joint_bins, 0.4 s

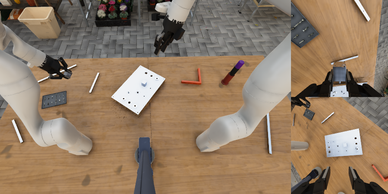R joints 12 13 -13 85 -16 80 23, 402 -83 359, -10 30 -95, 70 -66 -28, 45. L joints -13 28 30 110 -41 63 -3, 432 438 160, 13 -39 -91, 91 -31 26, 25. Camera -94 -2 808, 49 -1 -87, -2 -100 0

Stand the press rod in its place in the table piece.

132 135 140 128 113 124 52 133 130 111 99 145 118 120 199 0
